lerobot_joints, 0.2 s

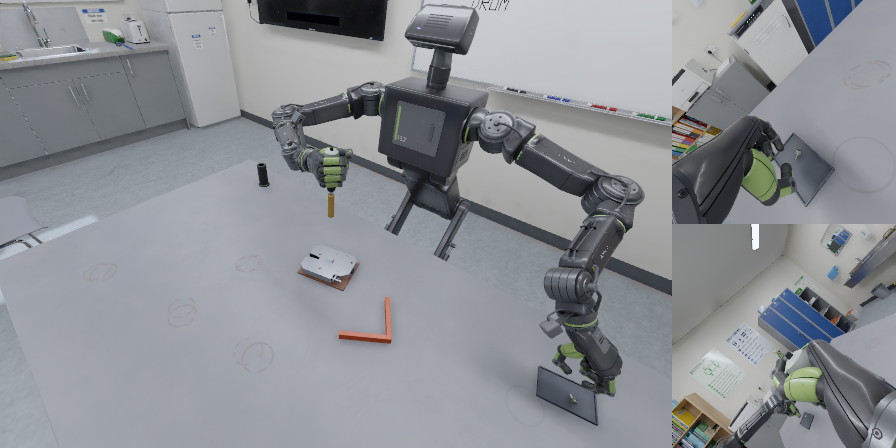R joints 77 37 -80 95 13 23 157, 484 57 392, -44 89 13, 89 42 16, 0, tips 36 65 102, 20 35 73, 5 33 72, -9 30 67, -21 29 64. L joints 44 77 -57 85 43 -78 95, 428 619 65, 0 1 -100, -17 -99 -1, 10, tips 17 -29 106, 17 -65 108, 6 -43 74, -10 -40 66, -21 -39 59. Torso joints 382. Base. Camera 993 422 714, -60 -50 -63, -65 76 2
{"right_j1.pos": 77.0, "right_j2.pos": 36.8, "right_j3.pos": -79.9, "right_j4.pos": 95.1, "right_j5.pos": 12.8, "right_j6.pos": 23.5, "right_j7.pos": 156.9, "right_grip.pos": 0, "right_thumb_x.pos": 36.3, "right_thumb_y.pos": 64.9, "right_thumb_z.pos": 102.0, "right_index_x.pos": 19.5, "right_index_y.pos": 34.6, "right_index_z.pos": 73.1, "right_middle_x.pos": 5.3, "right_middle_y.pos": 33.3, "right_middle_z.pos": 72.3, "right_ring_x.pos": -8.9, "right_ring_y.pos": 29.5, "right_ring_z.pos": 67.3, "right_little_x.pos": -20.5, "right_little_y.pos": 29.5, "right_little_z.pos": 64.0, "left_j1.pos": 44.2, "left_j2.pos": 77.3, "left_j3.pos": -56.8, "left_j4.pos": 85.3, "left_j5.pos": 43.0, "left_j6.pos": -78.1, "left_j7.pos": 94.6, "left_grip.pos": 10, "left_thumb_x.pos": 17.3, "left_thumb_y.pos": -29.4, "left_thumb_z.pos": 106.5, "left_index_x.pos": 17.5, "left_index_y.pos": -64.7, "left_index_z.pos": 108.0, "left_middle_x.pos": 6.2, "left_middle_y.pos": -43.2, "left_middle_z.pos": 74.2, "left_ring_x.pos": -10.1, "left_ring_y.pos": -39.8, "left_ring_z.pos": 66.1, "left_little_x.pos": -21.0, "left_little_y.pos": -38.7, "left_little_z.pos": 59.3, "t1.pos": 381.8, "forward.pos": 0.0, "left.pos": 0.0, "turn_left.pos": 0.0}

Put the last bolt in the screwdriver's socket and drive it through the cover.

{"right_j1.pos": 77.3, "right_j2.pos": 36.9, "right_j3.pos": -80.1, "right_j4.pos": 95.1, "right_j5.pos": 12.7, "right_j6.pos": 23.5, "right_j7.pos": 157.1, "right_grip.pos": 0, "right_thumb_x.pos": 34.2, "right_thumb_y.pos": 74.1, "right_thumb_z.pos": 96.6, "right_index_x.pos": 21.5, "right_index_y.pos": 41.8, "right_index_z.pos": 51.5, "right_middle_x.pos": 4.6, "right_middle_y.pos": 42.3, "right_middle_z.pos": 55.3, "right_ring_x.pos": -8.8, "right_ring_y.pos": 42.5, "right_ring_z.pos": 50.6, "right_little_x.pos": -21.7, "right_little_y.pos": 39.5, "right_little_z.pos": 48.1, "left_j1.pos": 44.2, "left_j2.pos": 72.9, "left_j3.pos": -56.5, "left_j4.pos": 78.7, "left_j5.pos": 41.3, "left_j6.pos": -81.4, "left_j7.pos": 100.3, "left_grip.pos": 10, "left_thumb_x.pos": 17.2, "left_thumb_y.pos": -29.6, "left_thumb_z.pos": 106.5, "left_index_x.pos": 17.3, "left_index_y.pos": -65.2, "left_index_z.pos": 107.9, "left_middle_x.pos": 6.2, "left_middle_y.pos": -43.8, "left_middle_z.pos": 73.8, "left_ring_x.pos": -10.1, "left_ring_y.pos": -39.9, "left_ring_z.pos": 66.3, "left_little_x.pos": -20.7, "left_little_y.pos": -38.7, "left_little_z.pos": 59.3, "t1.pos": 381.9, "forward.pos": 0.0, "left.pos": -0.2, "turn_left.pos": 0.0}
